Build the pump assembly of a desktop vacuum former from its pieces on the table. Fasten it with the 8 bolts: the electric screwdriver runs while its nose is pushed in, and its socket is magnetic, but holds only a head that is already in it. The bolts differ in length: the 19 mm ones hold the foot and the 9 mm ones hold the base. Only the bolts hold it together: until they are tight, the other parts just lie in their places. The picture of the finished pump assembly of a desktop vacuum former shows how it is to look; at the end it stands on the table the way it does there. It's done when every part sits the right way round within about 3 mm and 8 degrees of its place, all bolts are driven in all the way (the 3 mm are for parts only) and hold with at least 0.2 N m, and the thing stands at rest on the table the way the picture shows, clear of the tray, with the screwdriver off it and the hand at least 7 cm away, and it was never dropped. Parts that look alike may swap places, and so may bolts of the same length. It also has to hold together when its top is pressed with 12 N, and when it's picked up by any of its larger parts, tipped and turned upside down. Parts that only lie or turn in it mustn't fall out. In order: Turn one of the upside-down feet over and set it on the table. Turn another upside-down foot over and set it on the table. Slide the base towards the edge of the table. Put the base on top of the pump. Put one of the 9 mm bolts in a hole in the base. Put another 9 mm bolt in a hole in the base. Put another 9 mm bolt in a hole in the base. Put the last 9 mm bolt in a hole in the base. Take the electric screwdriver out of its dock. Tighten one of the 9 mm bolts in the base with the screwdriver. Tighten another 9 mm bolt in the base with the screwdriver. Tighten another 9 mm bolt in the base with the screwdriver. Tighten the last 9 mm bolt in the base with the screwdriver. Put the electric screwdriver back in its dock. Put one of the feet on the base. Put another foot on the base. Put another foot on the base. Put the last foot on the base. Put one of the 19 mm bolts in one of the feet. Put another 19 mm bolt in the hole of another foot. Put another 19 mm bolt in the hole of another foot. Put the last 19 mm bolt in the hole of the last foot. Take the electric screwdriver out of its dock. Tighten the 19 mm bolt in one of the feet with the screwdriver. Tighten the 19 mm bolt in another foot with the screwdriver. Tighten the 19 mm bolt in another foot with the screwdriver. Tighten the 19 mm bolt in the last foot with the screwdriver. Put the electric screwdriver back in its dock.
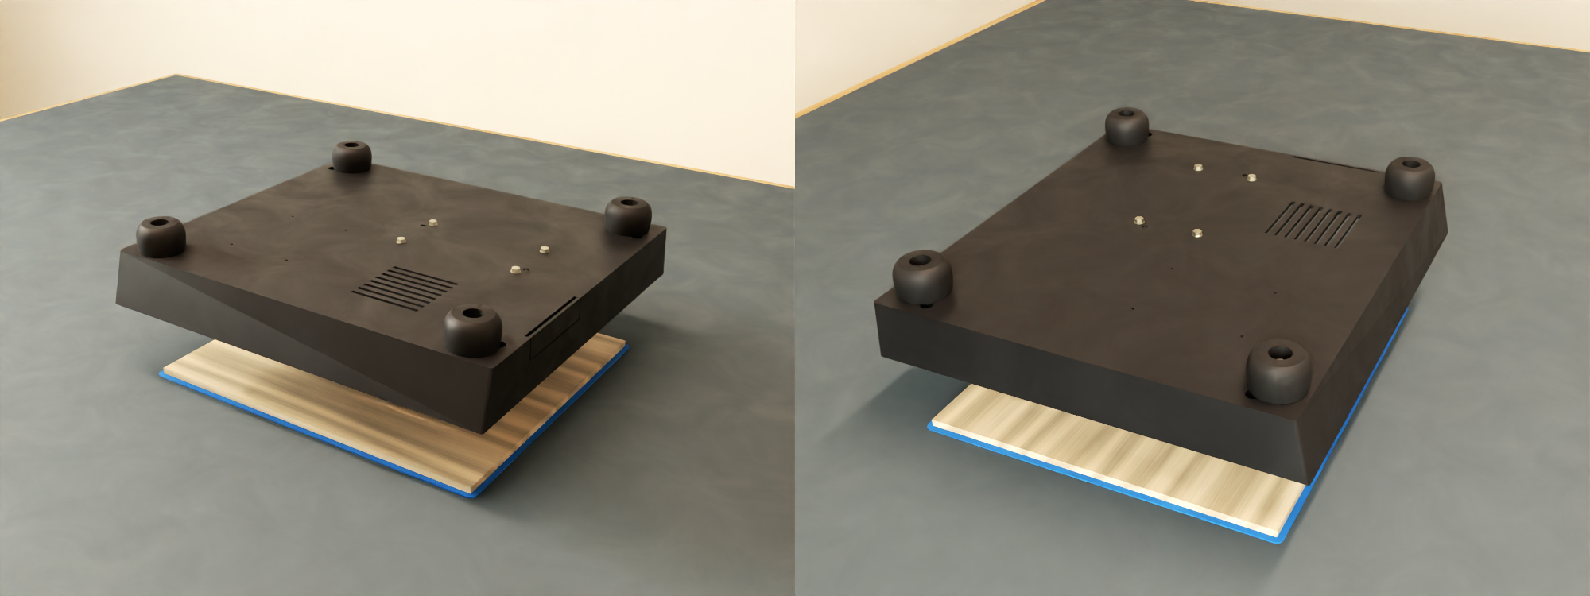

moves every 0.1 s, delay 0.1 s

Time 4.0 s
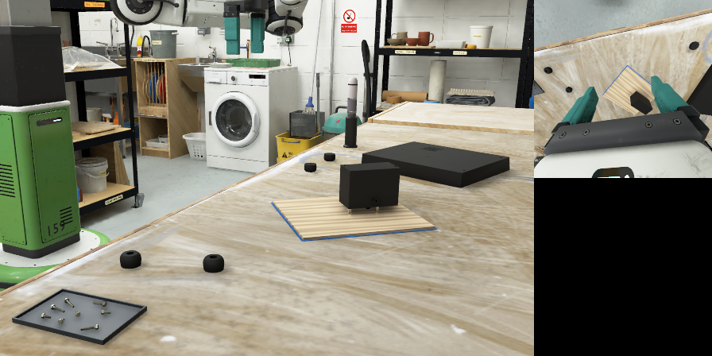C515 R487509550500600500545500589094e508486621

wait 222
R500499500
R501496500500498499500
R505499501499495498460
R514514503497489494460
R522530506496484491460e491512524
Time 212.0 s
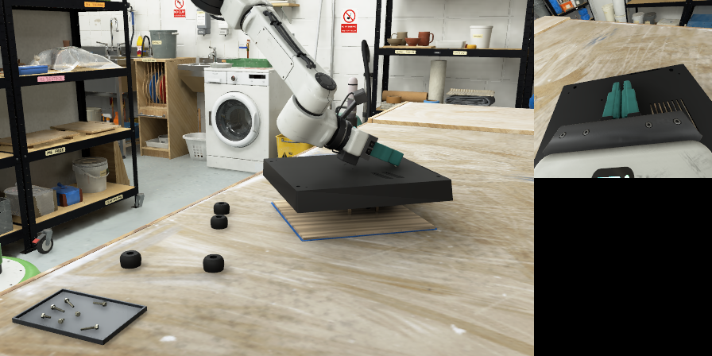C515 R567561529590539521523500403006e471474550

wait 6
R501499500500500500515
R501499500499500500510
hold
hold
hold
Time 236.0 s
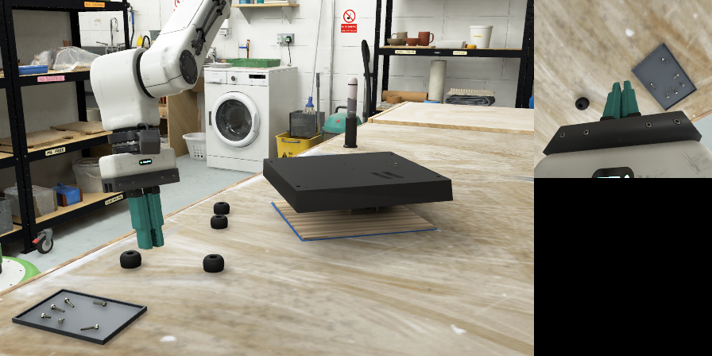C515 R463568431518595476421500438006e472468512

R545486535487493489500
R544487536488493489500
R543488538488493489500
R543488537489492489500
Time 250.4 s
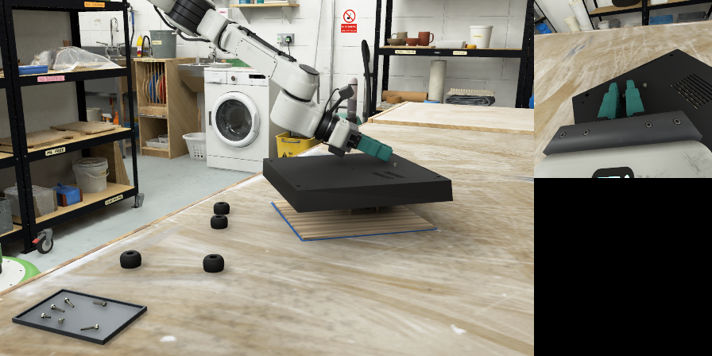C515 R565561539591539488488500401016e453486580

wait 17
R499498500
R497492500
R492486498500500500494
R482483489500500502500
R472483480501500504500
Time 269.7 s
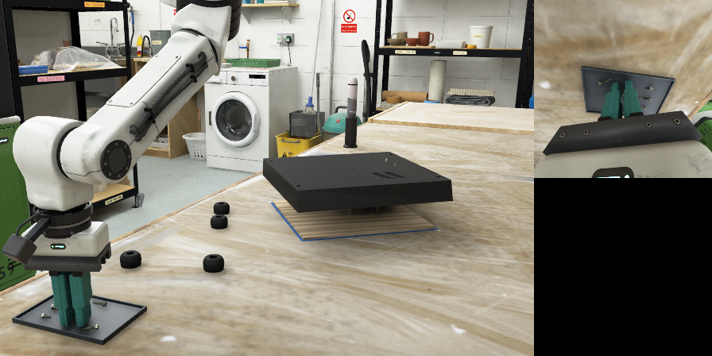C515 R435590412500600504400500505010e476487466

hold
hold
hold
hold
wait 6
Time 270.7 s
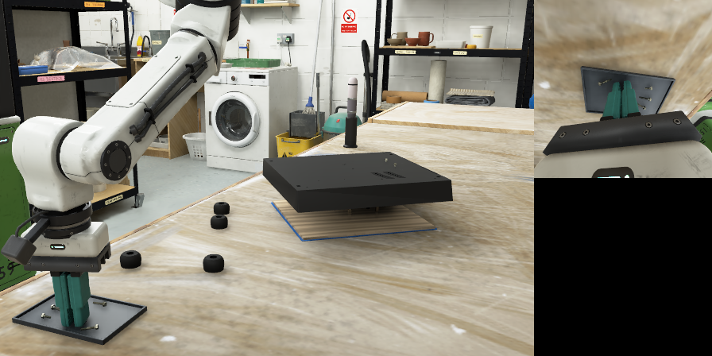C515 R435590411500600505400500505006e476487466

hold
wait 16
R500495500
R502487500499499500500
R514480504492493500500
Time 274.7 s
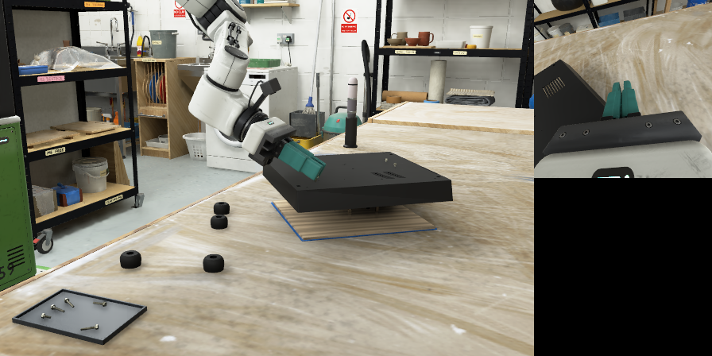C515 R523554477582545463459500409006e472489572

R530496549498485493500
R529497549499486495500
R529498548499487498500
R526501546500490500500
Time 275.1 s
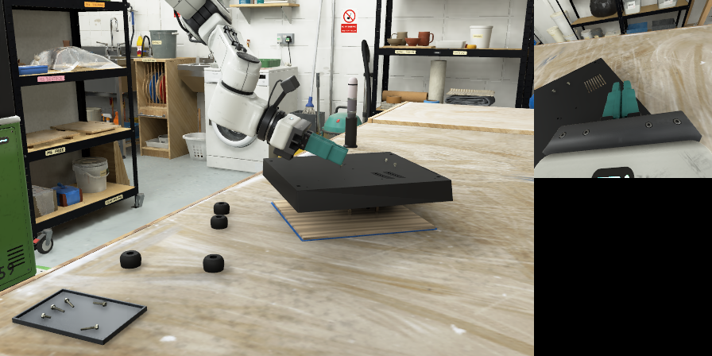C515 R537552500591537482481500402006e462489581

R521506542501493502500e494491511
R513509529501496502500
R506511516
R501509505
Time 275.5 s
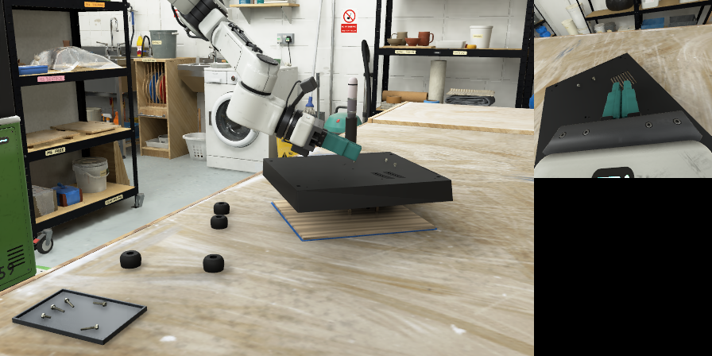C515 R544556513592539489488500401006e460486584

R500504502
hold
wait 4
R500500501
R500500506
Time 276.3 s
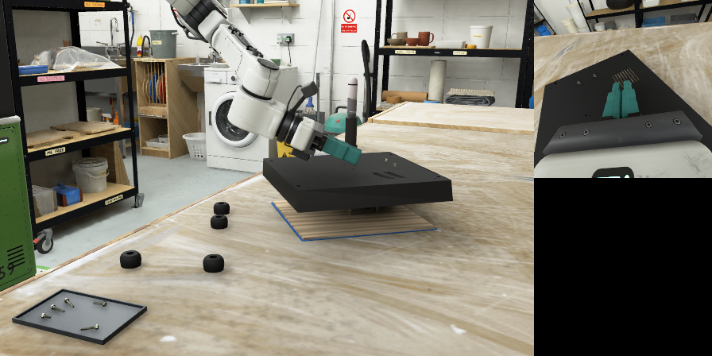C515 R544557513592539489488500401006e460487584

R501500512499500501500
R501501518
R501503521500500500500
R501506518
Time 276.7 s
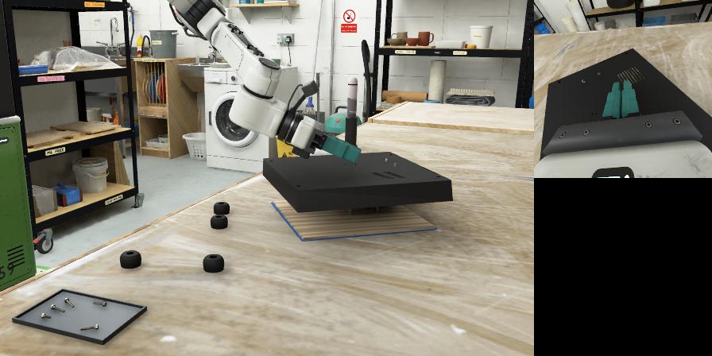C515 R544557518591539489488499401006e458485586

R500508512
R500507506
R500504502
R500503501
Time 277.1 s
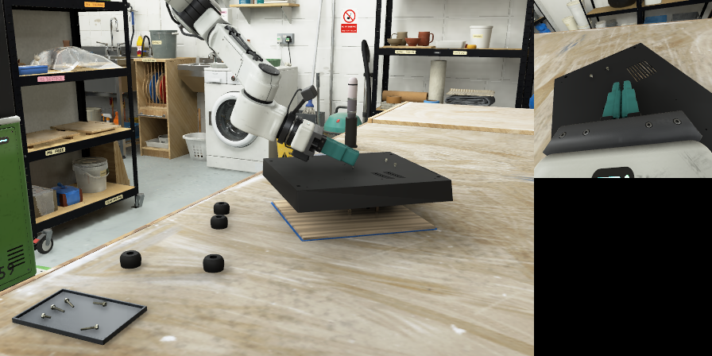C515 R544560523591539489488500401006e456485587

R500502501
R499501501
R498501501
R499501500
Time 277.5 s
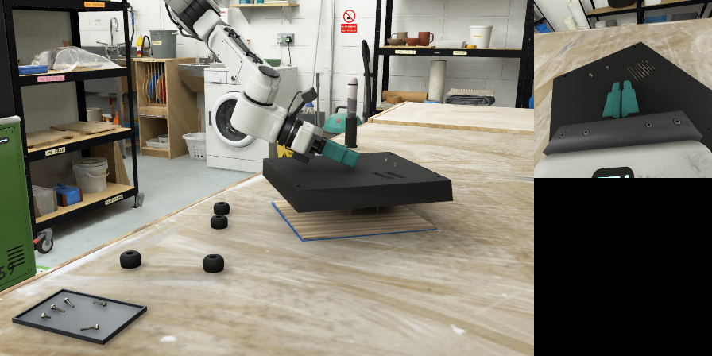C515 R544561523591539488487500401006e455485587

R499501499
R500501499
hold
R501500501
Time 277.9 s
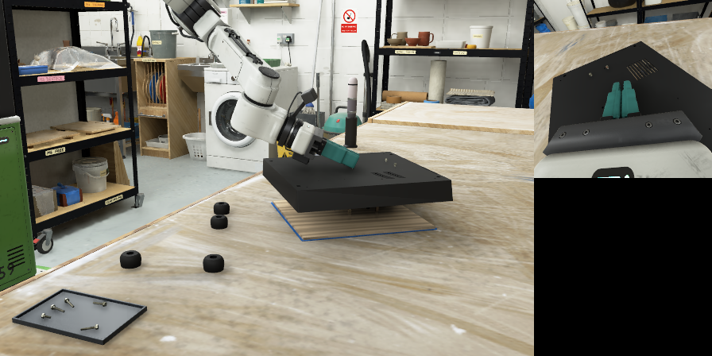C515 R544561523591539489488500401006e456486587

R501500502
R499500502
R498500502
hold
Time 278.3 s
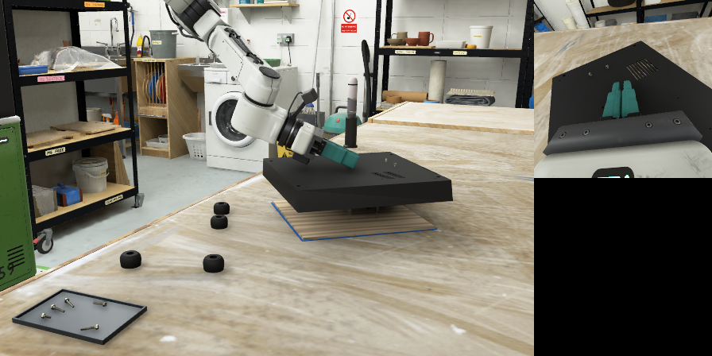C515 R544562523591539488487500401006e456485587

R498500500
R499500500
hold
R500500500
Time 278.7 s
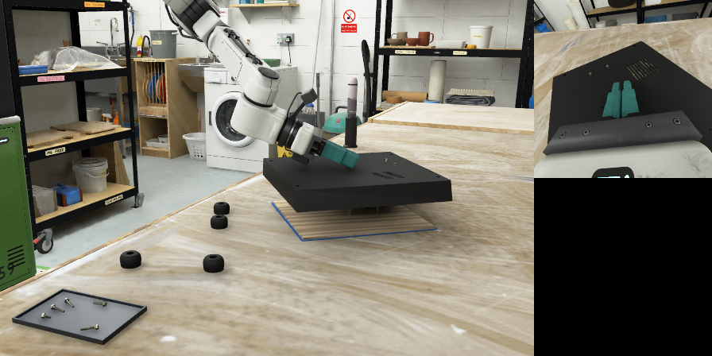C515 R544562523591539489488500401006e456486587

hold
R500500501
hold
R499500501
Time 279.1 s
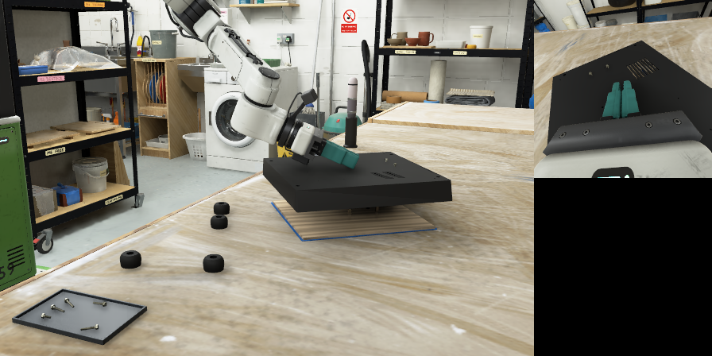C515 R544562523591539488488500401006e456486587

hold
hold
R499499500
hold
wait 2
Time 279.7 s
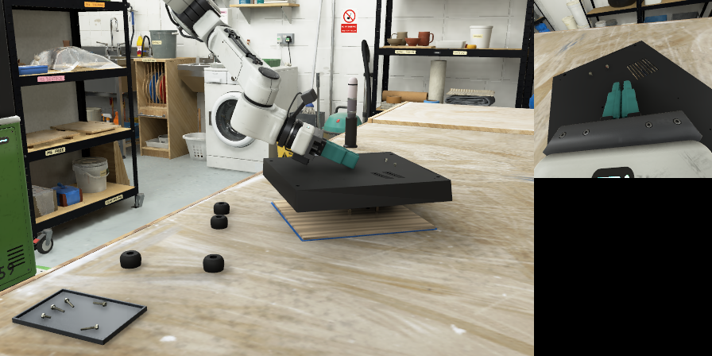C515 R544562523591539489488500401006e456486587

hold
hold
R499500501500500500514
R499500501500500500510
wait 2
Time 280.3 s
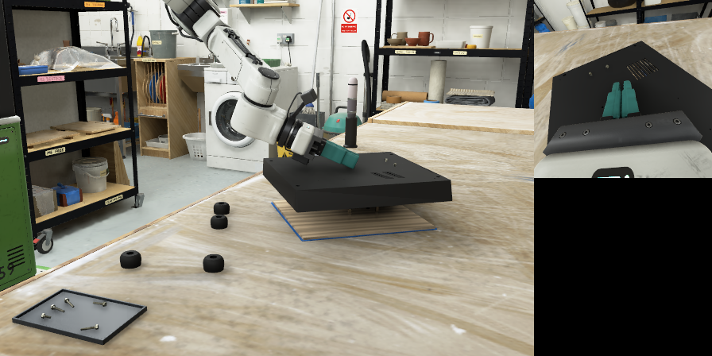C515 R544562523591539488487500401006e456486587

R500499500
hold
hold
hold
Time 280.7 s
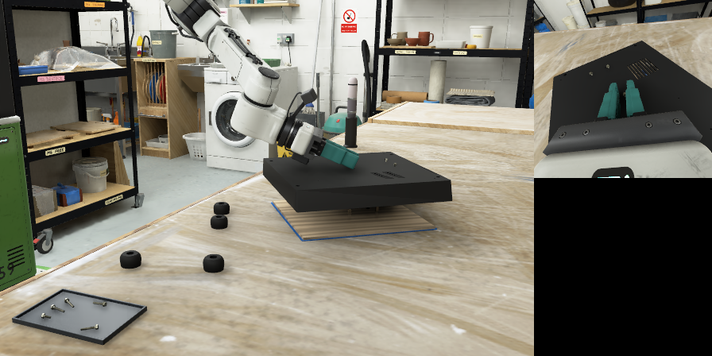C515 R544562524591539489488500401016e456485587

hold
hold
hold
hold
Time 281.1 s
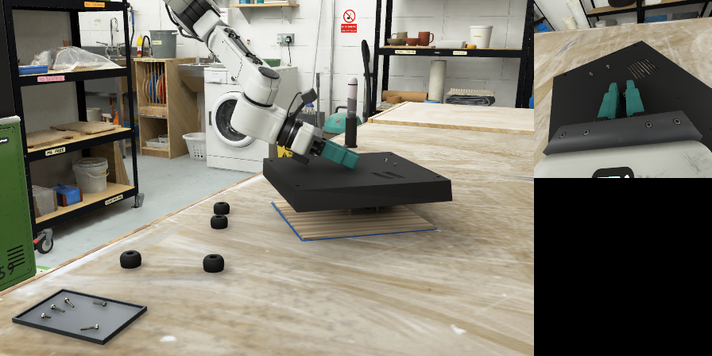C515 R544562524591539489488500401016e456485587

hold
hold
hold
hold
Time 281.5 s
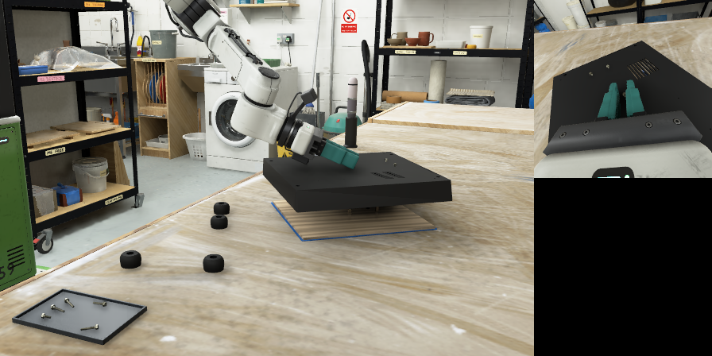C515 R544562524591539489488500401016e456485587

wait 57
R498497500
R496491500
R492485496500505499494
R489480486499516497500
R485476475498526494500
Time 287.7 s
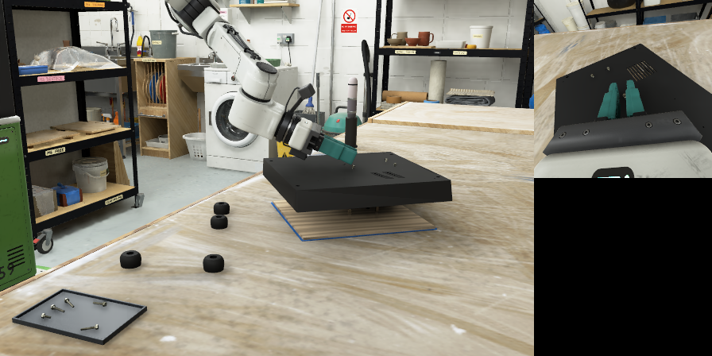C515 R542557522591538483482500402016e454481591

R481474465497532492504
R476475459495534492500
R473478459495534493500e463516507
R475483464496530495500
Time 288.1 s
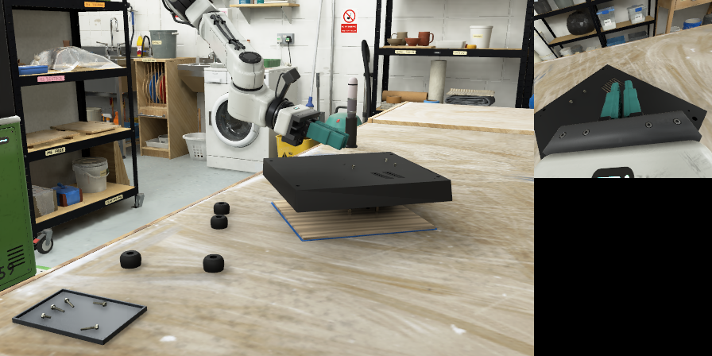C515 R533547507578527443441499419010e445479595

R481489473497522497500
R486493478498518498500e443561472
R486493477498518498500
R480491471497523498500
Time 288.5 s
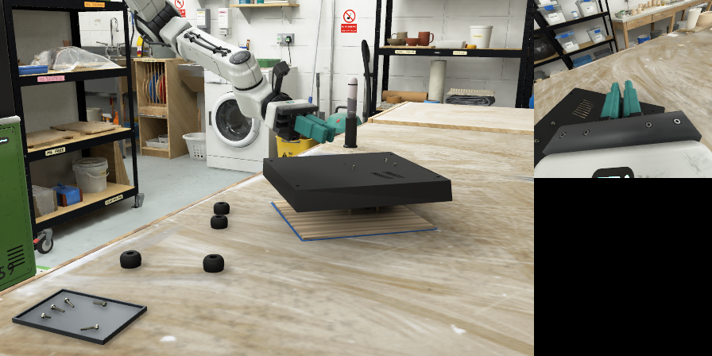C515 R526543496557522421419500442010e426500587

R472492463497529499500
R467493458498533499500
R465495456499535499500e536507483
R463498456500535500500
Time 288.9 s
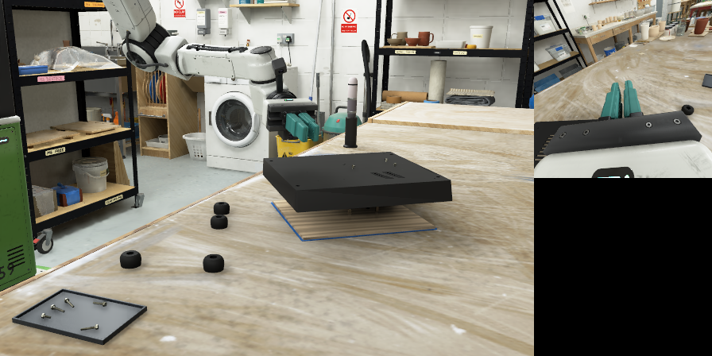C515 R514540481520519404402500480010e433506579

R462501456501534501500
R462504458502533500500
R462507460504532499500
R461510461505531498500
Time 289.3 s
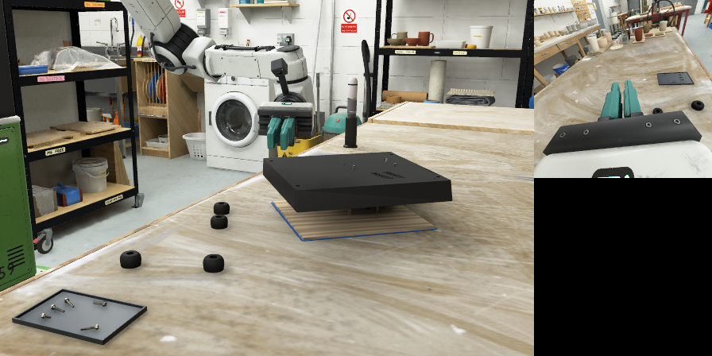C515 R498541463472520406404500528010e454505570

R461512462506530497500
R462513464506529496500
R462516466506528495500
R461519467506528493500
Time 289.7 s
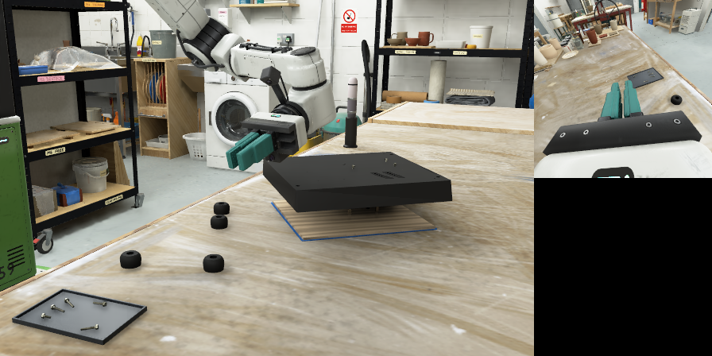C515 R482546447437530429425500566010e473503553

R460521467506527492500
R460522468506526491500
R459524469506525490500
R459526471505524489500
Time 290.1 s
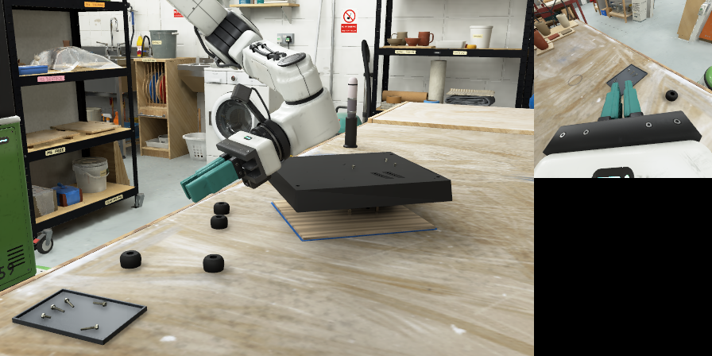C515 R466555433419543461457500590010e484500528

R460528473503522488500
R462530475502521487500
R462531475502520487500
R464531476501517488500
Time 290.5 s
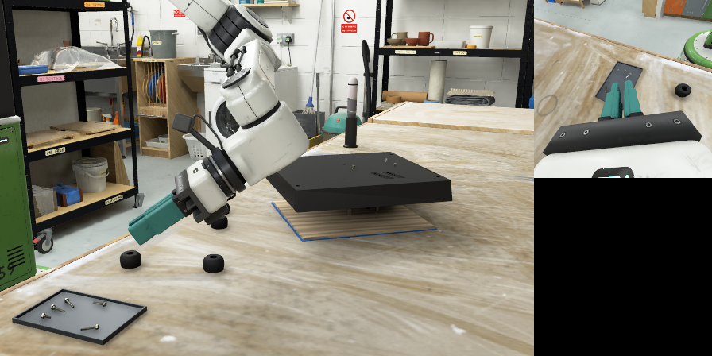C515 R449568422419558491488500599010e485499503

R468531479500513489500
R475528484500508491500
R485522490500503493500
R494514496499500496500e492506495
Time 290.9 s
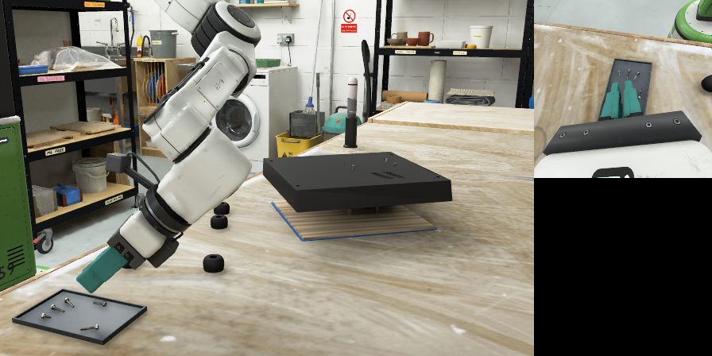C515 R437580414428569505505499600010e479500487

R498506499
hold
hold
hold
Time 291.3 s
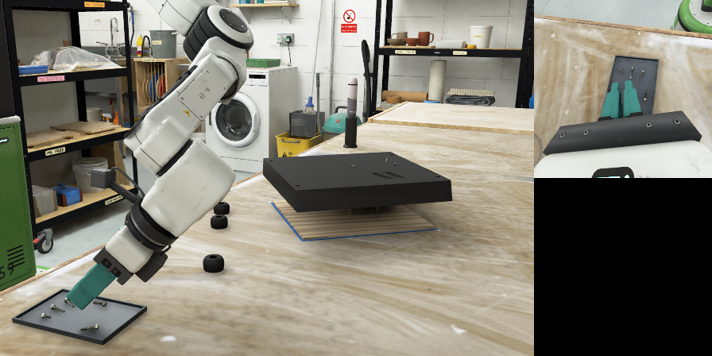C515 R436583413429571504505500600010e478501488

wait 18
R494500500
R487501500
R479502501
R475502502
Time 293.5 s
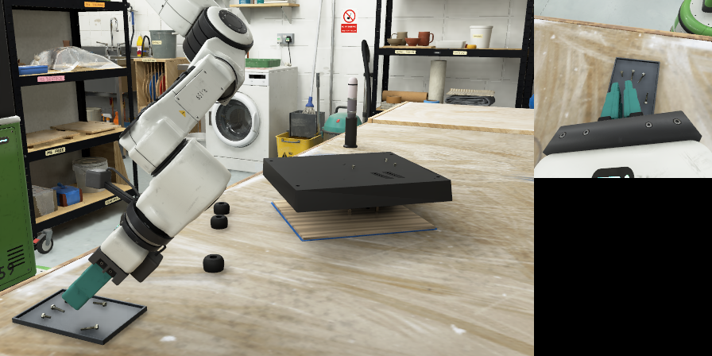C515 R432583413430571503505500600010e477502488

R475502502500499500500
R479503501
R486504500
R492505500
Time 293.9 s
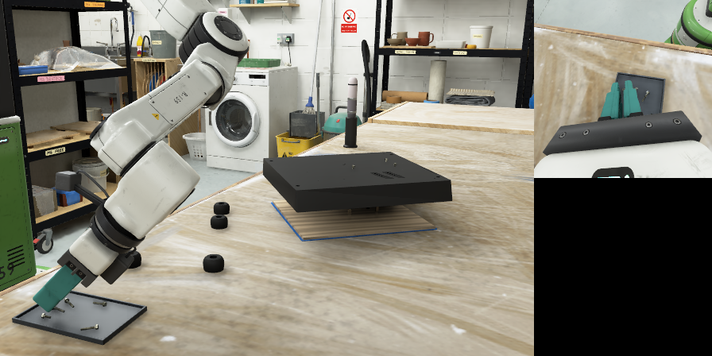C515 R423584414429571503504500600010e475505488

R497505500
R499505500
R500505500
R500505500
